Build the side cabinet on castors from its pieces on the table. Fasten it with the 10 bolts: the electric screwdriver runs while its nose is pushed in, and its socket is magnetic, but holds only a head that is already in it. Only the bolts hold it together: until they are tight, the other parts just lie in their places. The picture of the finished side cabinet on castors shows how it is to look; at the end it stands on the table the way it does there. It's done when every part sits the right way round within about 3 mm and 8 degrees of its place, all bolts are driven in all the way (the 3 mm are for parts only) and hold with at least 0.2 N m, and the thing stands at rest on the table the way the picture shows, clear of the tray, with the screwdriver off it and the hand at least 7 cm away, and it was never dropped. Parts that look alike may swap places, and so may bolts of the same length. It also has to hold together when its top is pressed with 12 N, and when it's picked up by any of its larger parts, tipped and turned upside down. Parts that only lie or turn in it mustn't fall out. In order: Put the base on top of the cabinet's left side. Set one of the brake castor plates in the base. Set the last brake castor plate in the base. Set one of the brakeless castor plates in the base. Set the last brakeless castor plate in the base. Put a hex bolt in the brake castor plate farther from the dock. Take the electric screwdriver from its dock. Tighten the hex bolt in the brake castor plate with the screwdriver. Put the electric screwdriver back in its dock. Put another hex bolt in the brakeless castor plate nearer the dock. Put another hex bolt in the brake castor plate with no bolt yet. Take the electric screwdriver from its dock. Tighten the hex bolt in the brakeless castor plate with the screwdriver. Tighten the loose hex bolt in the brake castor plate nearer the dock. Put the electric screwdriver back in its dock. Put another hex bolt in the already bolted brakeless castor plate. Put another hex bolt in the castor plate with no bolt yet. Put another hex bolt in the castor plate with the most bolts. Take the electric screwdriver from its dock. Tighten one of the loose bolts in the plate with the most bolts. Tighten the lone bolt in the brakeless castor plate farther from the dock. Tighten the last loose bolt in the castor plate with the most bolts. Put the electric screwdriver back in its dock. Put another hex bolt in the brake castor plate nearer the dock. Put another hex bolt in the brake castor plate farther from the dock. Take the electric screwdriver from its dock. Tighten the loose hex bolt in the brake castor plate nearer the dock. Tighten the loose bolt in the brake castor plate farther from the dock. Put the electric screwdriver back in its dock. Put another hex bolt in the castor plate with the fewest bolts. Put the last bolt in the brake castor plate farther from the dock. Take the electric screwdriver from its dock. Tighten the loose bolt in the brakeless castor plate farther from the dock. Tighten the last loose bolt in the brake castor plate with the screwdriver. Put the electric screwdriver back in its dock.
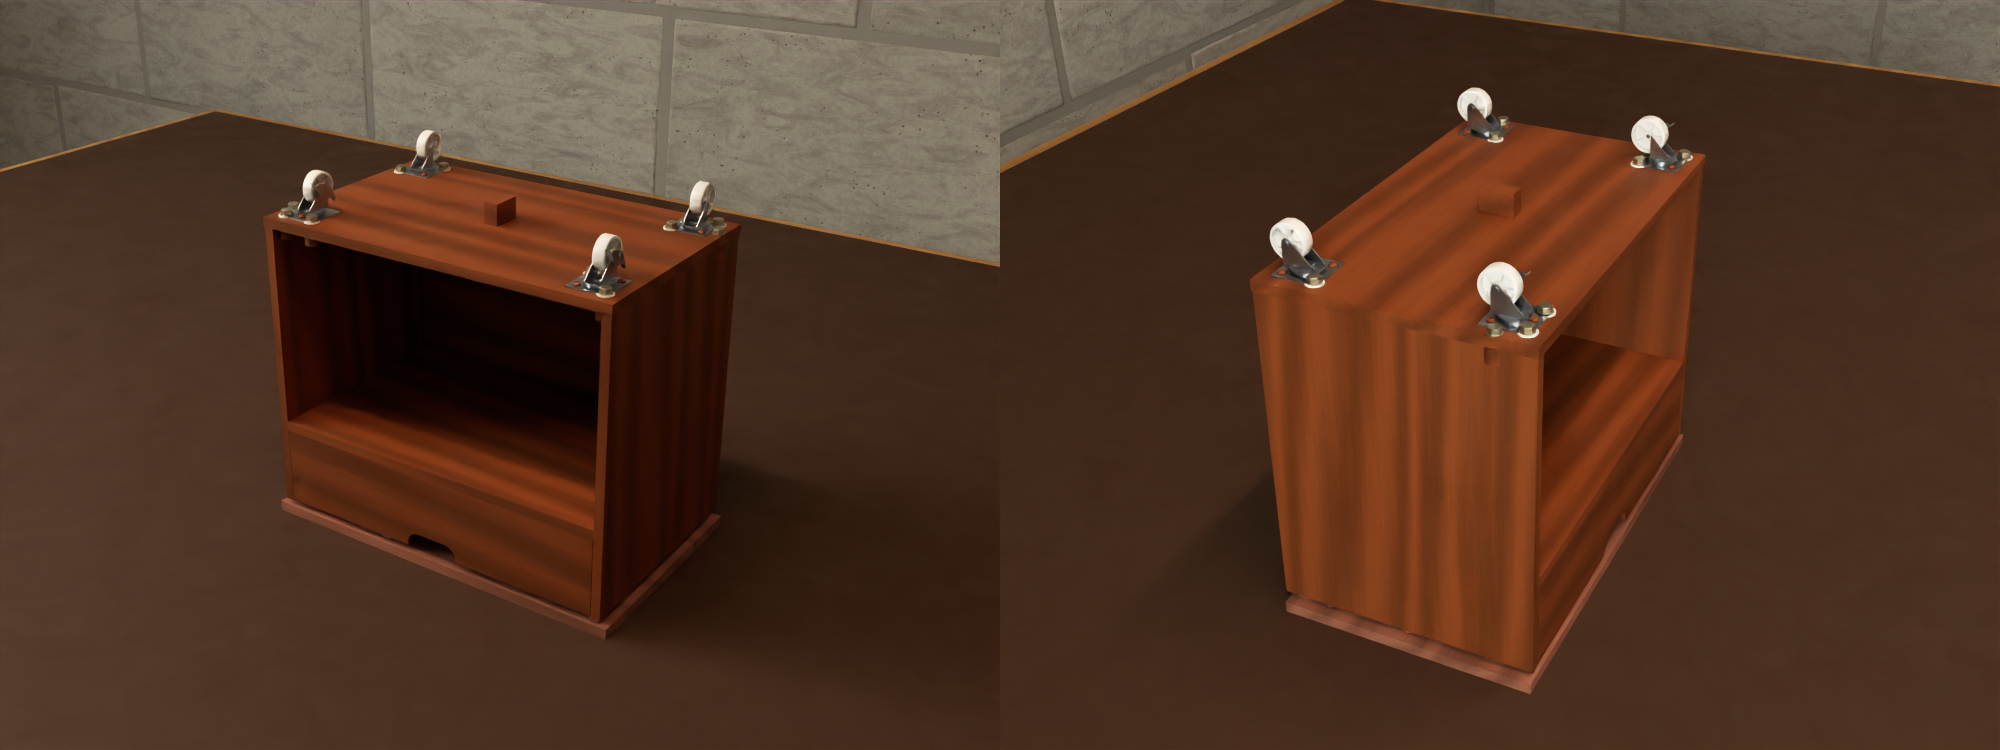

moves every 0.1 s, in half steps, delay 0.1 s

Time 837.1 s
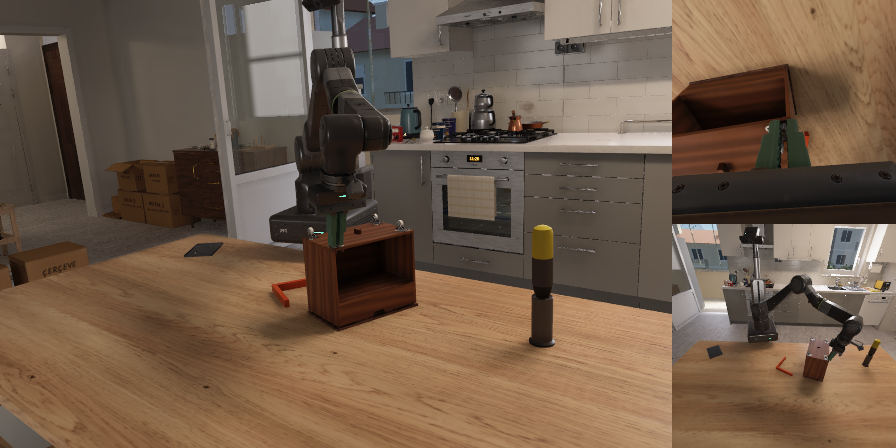C512 R494573534490597523410501457006e498483607

R500502503
R500502503
R500502503
R498502503
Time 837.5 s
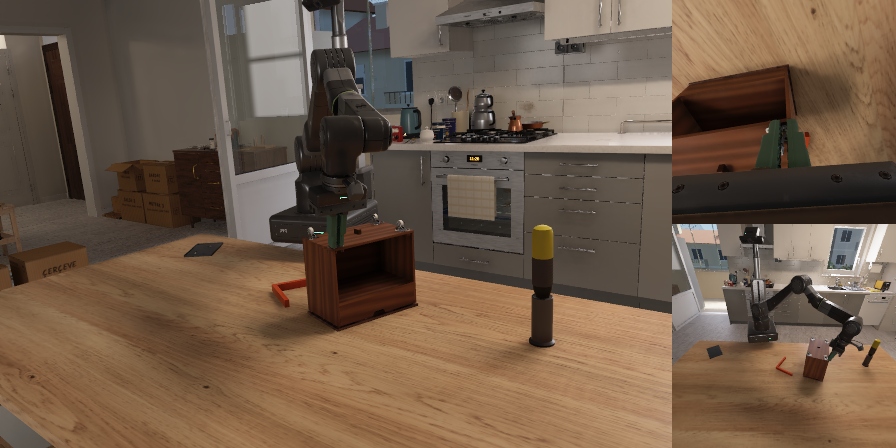C512 R494574534490597523410501457006e499483607

hold
R499500502
R500500503
R500500503
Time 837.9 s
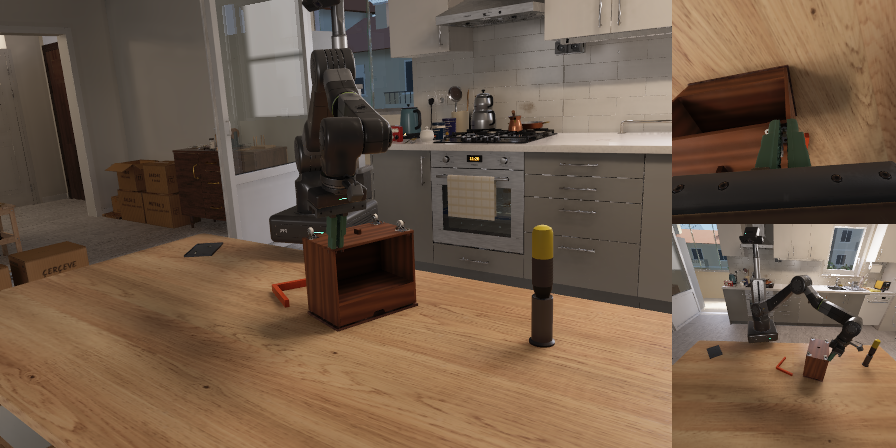C512 R494575534490597523410501457006e499483607

R499500502
hold
hold
hold
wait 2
